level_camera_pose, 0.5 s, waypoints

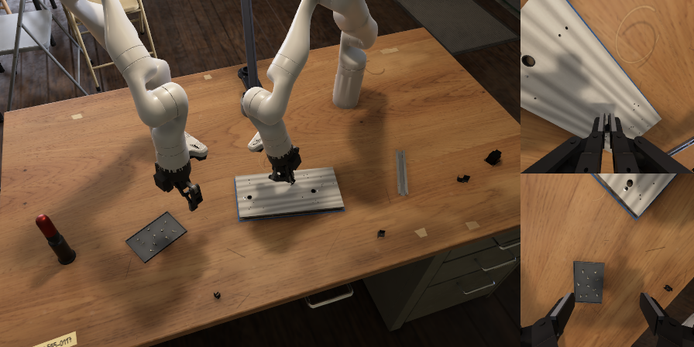R -205 934 690, -1 100 -2, 75 0 -66, 85. L 81 1024 834, 24 97 10, 56 -22 80, 6. Camera 1109, 0 77 63, 100 0 0
R449733422499600498575500434085 L520756459524597510556478580006

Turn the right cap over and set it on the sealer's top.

R464738407484596479576499435047 L528756455495596529543476587000
